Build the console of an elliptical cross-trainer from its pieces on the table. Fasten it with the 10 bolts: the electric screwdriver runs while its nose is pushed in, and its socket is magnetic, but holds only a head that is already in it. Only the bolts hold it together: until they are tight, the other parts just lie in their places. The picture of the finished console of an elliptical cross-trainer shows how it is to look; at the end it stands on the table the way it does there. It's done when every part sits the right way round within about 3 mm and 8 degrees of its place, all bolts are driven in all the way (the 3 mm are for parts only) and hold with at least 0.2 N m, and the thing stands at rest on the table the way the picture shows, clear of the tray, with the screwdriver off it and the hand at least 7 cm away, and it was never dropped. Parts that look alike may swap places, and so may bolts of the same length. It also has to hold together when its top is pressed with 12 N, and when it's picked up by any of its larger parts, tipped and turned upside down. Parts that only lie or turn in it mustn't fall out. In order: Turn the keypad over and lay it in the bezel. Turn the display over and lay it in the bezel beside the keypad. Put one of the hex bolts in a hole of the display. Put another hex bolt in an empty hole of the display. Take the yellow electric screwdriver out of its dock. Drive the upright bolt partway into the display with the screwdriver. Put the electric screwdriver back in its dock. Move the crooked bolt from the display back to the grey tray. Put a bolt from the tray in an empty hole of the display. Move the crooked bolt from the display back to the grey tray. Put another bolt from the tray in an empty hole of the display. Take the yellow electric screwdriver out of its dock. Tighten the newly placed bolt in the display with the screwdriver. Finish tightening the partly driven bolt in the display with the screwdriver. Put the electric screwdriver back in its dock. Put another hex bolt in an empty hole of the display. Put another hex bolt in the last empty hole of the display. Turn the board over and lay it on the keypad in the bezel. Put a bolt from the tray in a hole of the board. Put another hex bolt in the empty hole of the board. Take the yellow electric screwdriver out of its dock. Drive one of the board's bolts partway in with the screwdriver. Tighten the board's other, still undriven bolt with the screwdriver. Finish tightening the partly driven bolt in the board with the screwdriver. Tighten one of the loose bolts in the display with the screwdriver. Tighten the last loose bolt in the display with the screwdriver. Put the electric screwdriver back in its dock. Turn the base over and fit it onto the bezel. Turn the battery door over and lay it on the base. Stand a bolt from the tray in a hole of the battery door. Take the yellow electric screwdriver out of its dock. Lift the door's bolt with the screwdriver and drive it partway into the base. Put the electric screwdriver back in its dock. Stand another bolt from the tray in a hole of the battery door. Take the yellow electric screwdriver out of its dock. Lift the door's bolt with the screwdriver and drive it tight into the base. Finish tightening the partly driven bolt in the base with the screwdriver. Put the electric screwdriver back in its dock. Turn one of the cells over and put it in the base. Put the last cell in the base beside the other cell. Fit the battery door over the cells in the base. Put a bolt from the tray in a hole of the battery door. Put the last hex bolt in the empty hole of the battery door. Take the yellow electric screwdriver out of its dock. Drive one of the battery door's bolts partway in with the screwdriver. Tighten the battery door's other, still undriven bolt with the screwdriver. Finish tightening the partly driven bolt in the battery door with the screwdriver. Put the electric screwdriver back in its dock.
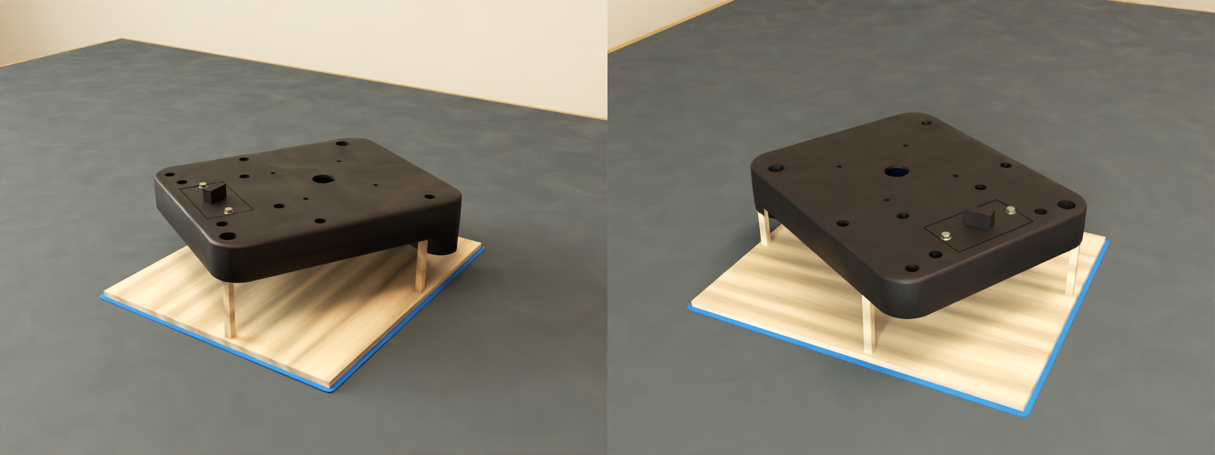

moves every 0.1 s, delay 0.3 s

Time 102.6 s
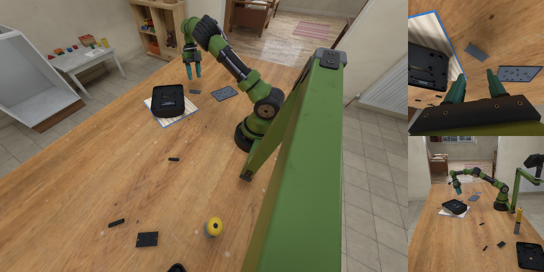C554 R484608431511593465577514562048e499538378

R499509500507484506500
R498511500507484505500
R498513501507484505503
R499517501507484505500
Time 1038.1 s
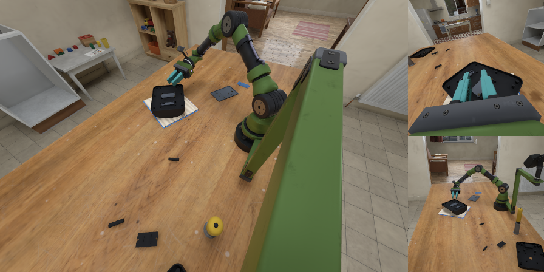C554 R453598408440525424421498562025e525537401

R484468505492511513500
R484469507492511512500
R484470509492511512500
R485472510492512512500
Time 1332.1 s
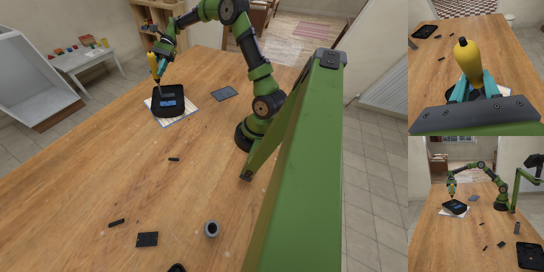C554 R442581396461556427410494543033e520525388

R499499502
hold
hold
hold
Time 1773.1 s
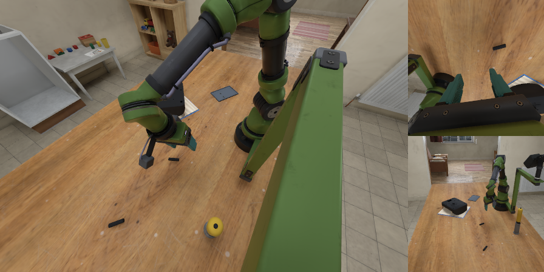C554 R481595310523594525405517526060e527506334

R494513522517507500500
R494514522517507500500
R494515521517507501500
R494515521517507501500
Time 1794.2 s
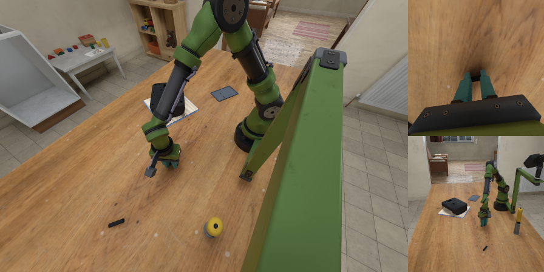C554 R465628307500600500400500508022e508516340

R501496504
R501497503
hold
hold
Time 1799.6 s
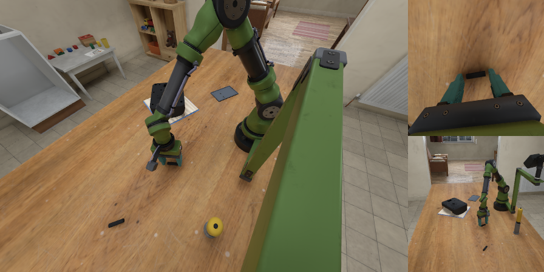C554 R465629309499600495400500509056e509515343

hold
R500500500500500500495
hold
hold
R500500500500500500495
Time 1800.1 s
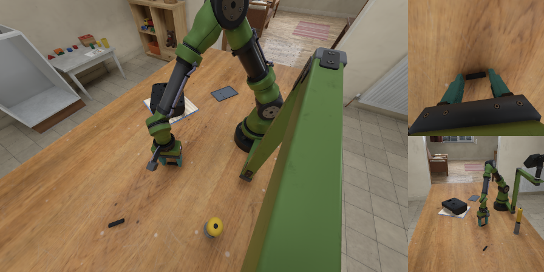C554 R465629309499600495400500509056e508515344

hold
R500500500500500500495
hold
R500500500500500500495
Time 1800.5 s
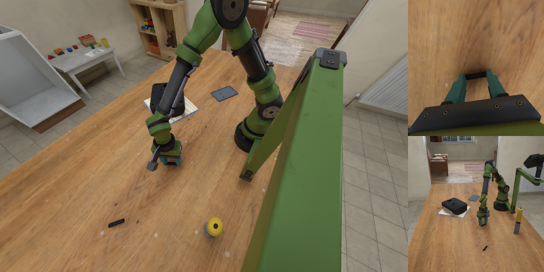C554 R465629309499600495400500509046e508515344

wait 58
R499493501500499500500
R497483502500499501500
R487476509501498504500e513492508
R474474518502495508500
R466474524503493510500
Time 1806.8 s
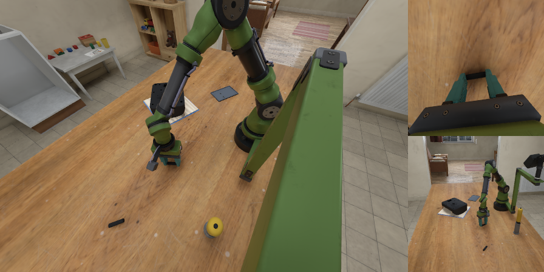C554 R465628309499600495400500508043e509515344

R464474526503493512500
R463474528504493512500
R462474529504493512500
R462474531505492512500
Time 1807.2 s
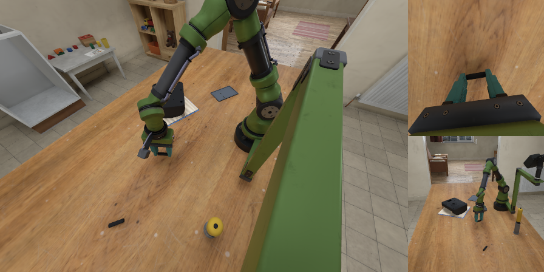C554 R455617316489599497401489501043e514511347

R463474533506491512500
R465475534507490512500
R467476536508489512500
R469477537509489512500e502501513
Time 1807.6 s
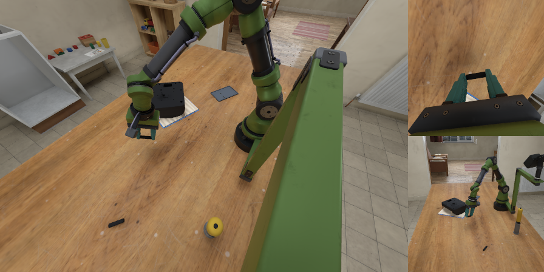C554 R438606329471596501405472489043e517510350

R471478536509489511500
R473479535510489510500
R475481534511488510500
R478482534511488509500
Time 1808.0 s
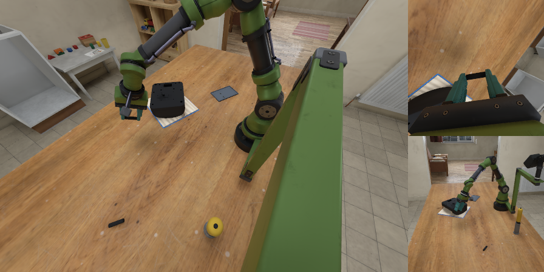C554 R424595345454589505415458470043e518510355

R481482533511488508500
R484482531512488507500
R487483529512488507500
R488483527511488506500
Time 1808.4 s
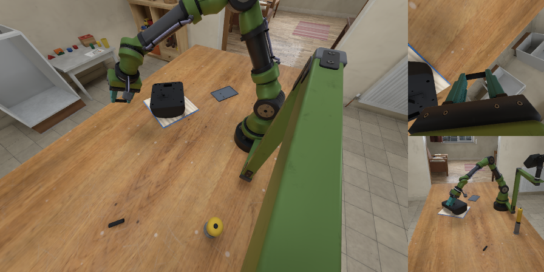C554 R412586360441580509429453448043e518511360

R488484526512488505500
R489485524512487505500
R492486522512487504500
R494488520512487503500
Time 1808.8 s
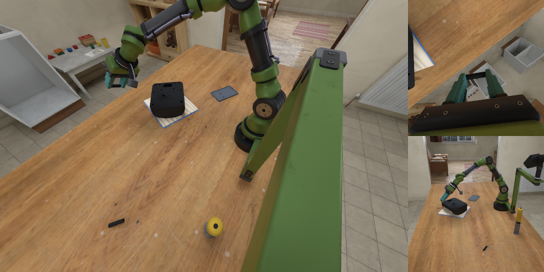C554 R406578373431572511445457428043e520513366

R494490519513487503500
R495492518513487503500
R496492517512487502500
R497494516512487501500
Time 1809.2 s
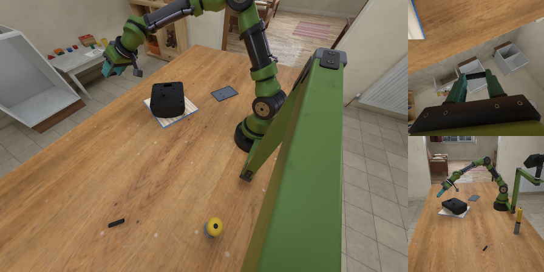C554 R402572383425565509463470412043e521516374

R498496515512486500500
R500497514512486500500
R503498513512486500500
R504500511512486499500
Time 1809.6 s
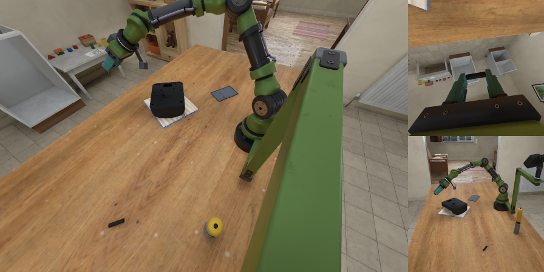C554 R400569390421562506483487402043e522520383

R504501510512486499500
R505501510512486498500
R506502510512486497500e502513514
R506503509512486497500
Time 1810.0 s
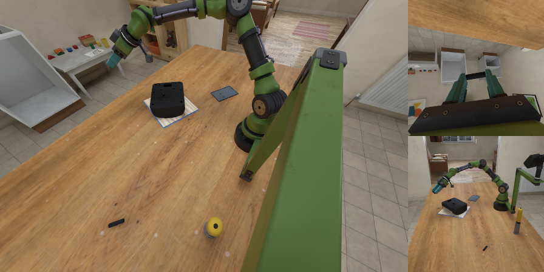C554 R401568396421562500504505400043e524526391

R507504509511486497500
R508505508511486496500
R510507508511486496500
R511509507511486495500
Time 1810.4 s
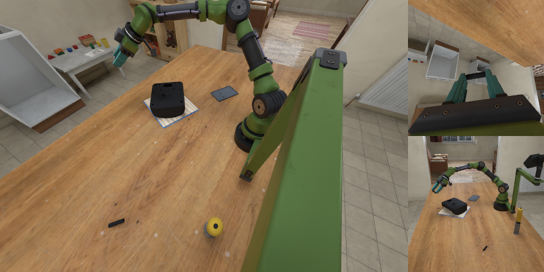C554 R404569400424565495526522406043e525531396

R511509507510486494500
R512509507510485494500
R513509507510485494500
R515510507510486493500
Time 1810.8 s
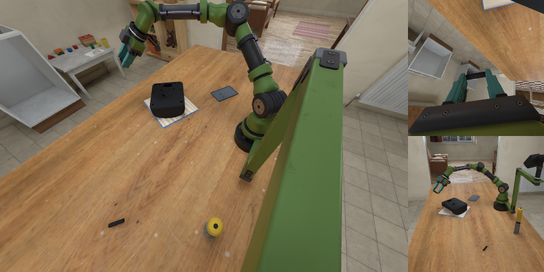C554 R408572404430571490546535419043e525534399

R516511507509486493500
R517512506509486493500
R518513506509486492500
R518513505509486491500
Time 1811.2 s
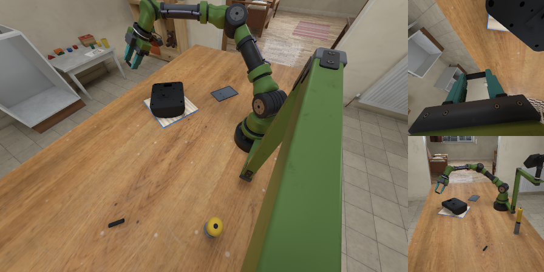C554 R414576407440579487566540437043e525536400

R518514506509487490500
R519516507508487490500
R519517507507486490500
R520518506507487490500
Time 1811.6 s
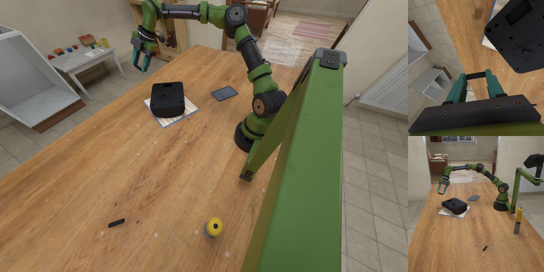C554 R422582410452587487582539459043e525536400

R522518506507487489500
R523519507507487488500e497503500
R522521508506488488500
R522522507506488488500
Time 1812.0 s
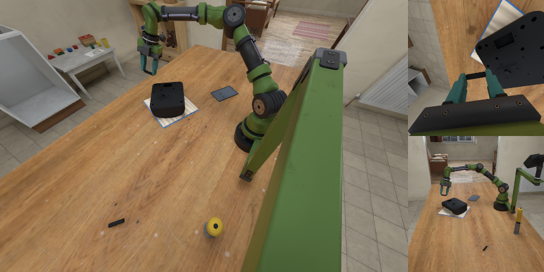C554 R430589413469594489594529481043e523536399

R522521507506488488500
R518520506505490490500
R512519504504493493500
R507515503502496495500
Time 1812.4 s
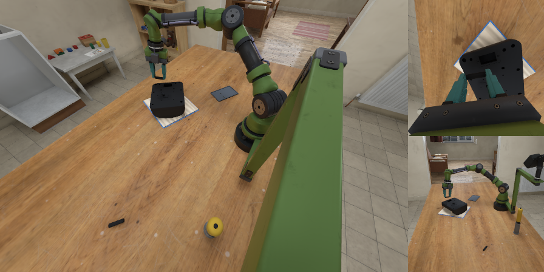C554 R440598416488599495599513502043e522536399

R503511502501498498500
R501507500
R501505500
R500503500500500500500
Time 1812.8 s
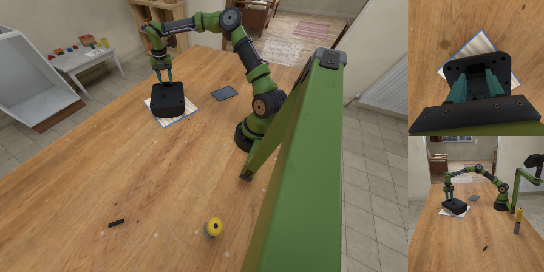C554 R446606418500600500599500514043e521537399

R500501500
hold
hold
hold
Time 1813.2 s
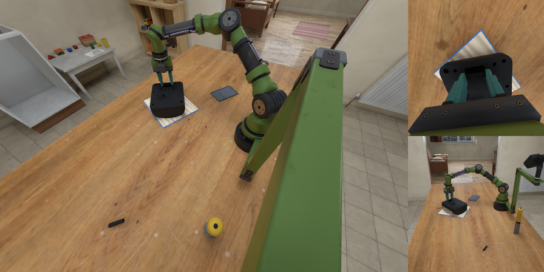C554 R446609418500600500599500515043e521538400

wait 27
R500500500501500500500
R500501500
R500504500
R500506500
R500506500
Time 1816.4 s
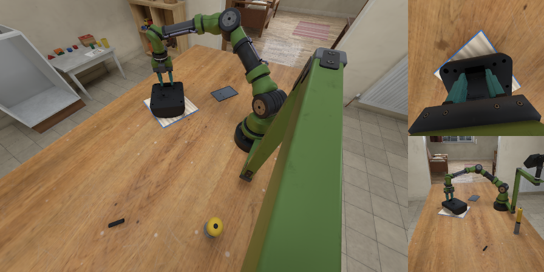C554 R446609418500600501599500514043e521538400

R500505500
hold
hold
hold
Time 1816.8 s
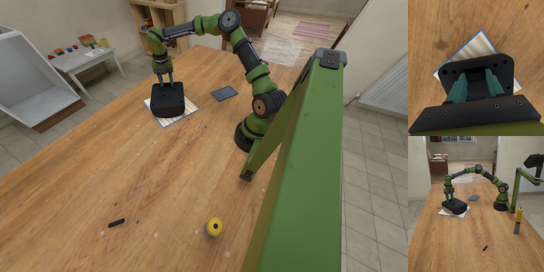C554 R446611418500600501599500515043e521539400

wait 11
R501501501
R501501501500500499500
hold
R501501501
hold
hold
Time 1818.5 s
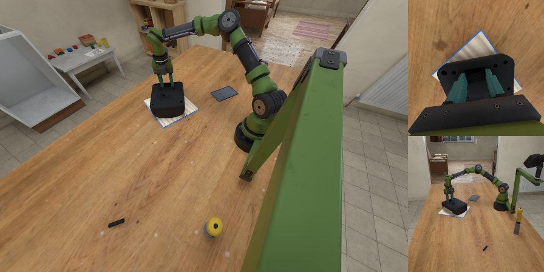C554 R446611418500600501599499515043e520539400

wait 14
R501501501500500499515
R501501501500500499506
hold
hold
hold
R499501500500500500500
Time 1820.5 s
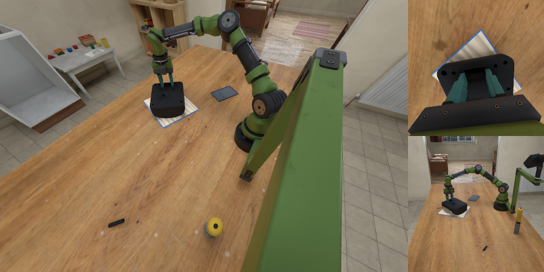C554 R446611418501600500599499515043e520539400

hold
hold
hold
hold
hold
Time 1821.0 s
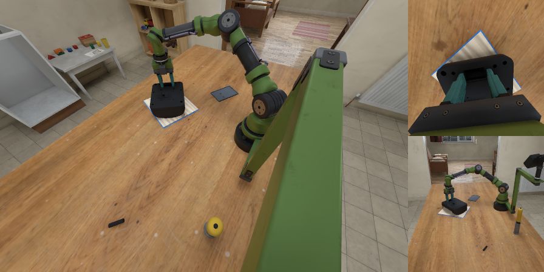C554 R447611418501600500599499515049e520539400

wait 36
R500501500500500500503
R500497500500502500503
R499494500500504500492
R499494500500509500500
R500497500500514500482
R500498500500517500500e501501501
R500499501501518500492
R500500502500518500500
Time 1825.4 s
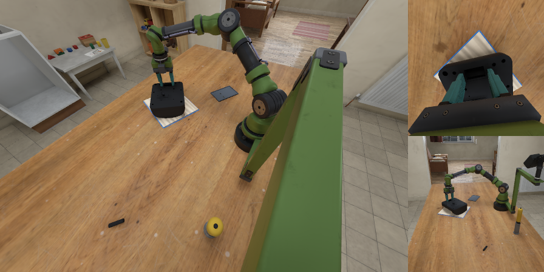C554 R447609419501600500600499507049e520538399

R500500501500518500493
R500500500500518500500
R499500500500518500493
R499500500500518500500
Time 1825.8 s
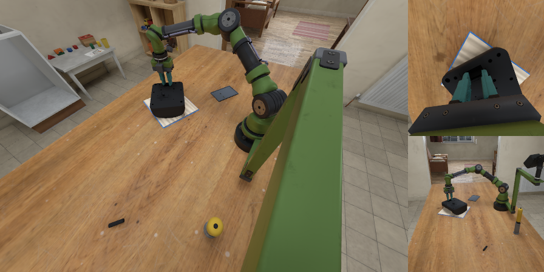C554 R447609419501600500598499481027e520538399

R499500500500518500495
R500500501500518500500
R500499501501518500494
R500500501501518500500e501500501
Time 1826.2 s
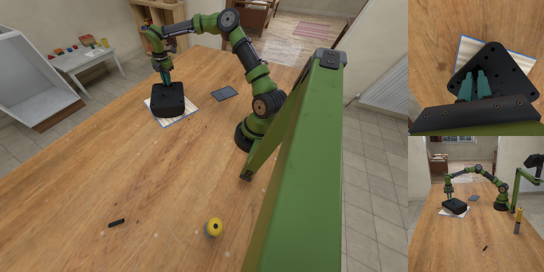C554 R446609419501600500589499454013e520538399

R500501500500518501500
R500501501500518501500
R499499502500518500500
R499499501500518500500
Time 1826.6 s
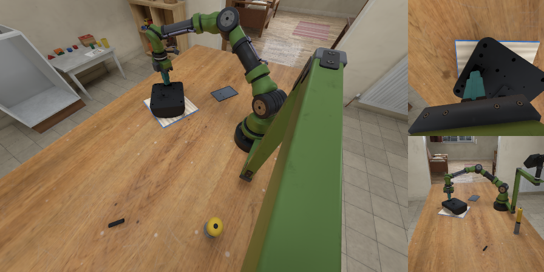C554 R446609419501600500570500429000e520537399

R500499500500518500500
R501500500500517500500
R501501501500517500500
R500501500500517500500
